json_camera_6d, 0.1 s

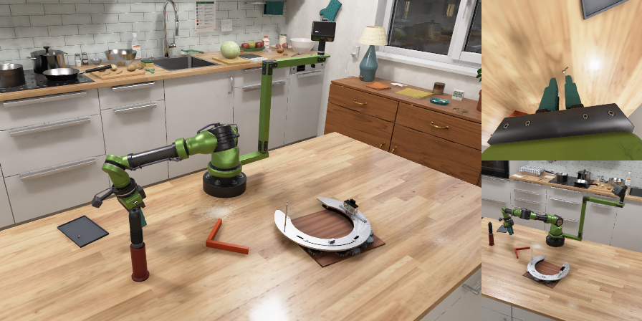R -318 192 1242, 18 81 56, -62 -35 70, 17. Camera 747, 3 -91 -42
{"arm": {"position": [-0.318, 0.192, 1.242], "rotation": [-0.765, 0.470, -0.440, -0.619, -0.349, 0.704], "gripper": 0.017}}

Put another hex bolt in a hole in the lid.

{"arm": {"position": [-0.318, 0.192, 1.241], "rotation": [-0.601, 0.594, -0.535, -0.780, -0.290, 0.555], "gripper": 0.012}}
